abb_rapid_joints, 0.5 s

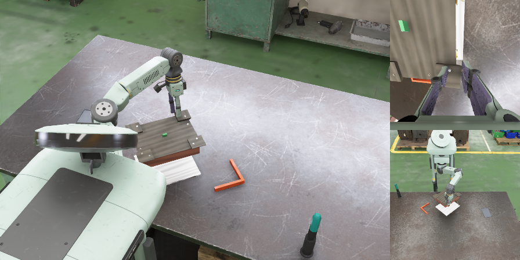R joints -44 111 92 66 63 101 -156, 808 77 210, -11 -10 -99, 73 67 -16, 29. Torso joints 614. Base. Camera -470 -560 1448, 67 29 -69, 39 -92 -1
MoveAbsJ [-43.8,110.5,91.6,65.6,62.5,100.6,-156.5], vmax, fine, tool0;
g_MoveTo 29.1;
Set_torso [614.2];
Set_base [0.0,0.0,0.0];

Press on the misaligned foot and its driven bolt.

MoveAbsJ [-43.9,110.5,91.6,65.6,62.4,100.6,-156.7], vmax, fine, tool0;
g_MoveTo 18.5;
